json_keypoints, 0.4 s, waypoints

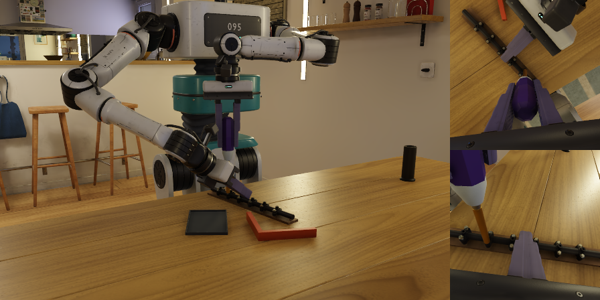R 371 -104 38, -13 79 -60, 99 17 1, 0. L 307 -121 167, 0 0 -100, -42 -91 0, 32. Base. Camera 1261 -707 379, -84 51 -20, 52 86 0
{"right": {"points": [387.1, -198.8, 109.8, 361.4, -106.0, 37.6, 381.1, -102.6, 37.7]}, "left": {"points": [306.7, -121.8, 287.1, 296.3, -144.8, 167.0, 318.2, -98.1, 167.2]}, "base": [0.0, 0.0, 0.000]}

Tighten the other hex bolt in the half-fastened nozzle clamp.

{"right": {"points": [385.9, -199.0, 104.3, 359.7, -107.2, 30.8, 379.6, -103.8, 30.8]}, "left": {"points": [307.4, -121.5, 283.2, 303.3, -130.3, 163.2, 311.8, -112.2, 163.2]}}
